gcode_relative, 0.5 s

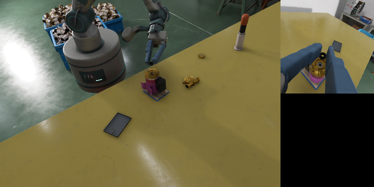R 347 351 181, 88 -26 -40, -30 -95 -3, 15. Base. Camera 1142 394 781, -70 -10 -71, -1 99 -13

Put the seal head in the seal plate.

G91 G1 X0.8 Y-0.7 Z-0.8 A0.0 B0.0 C0.0 S11.7
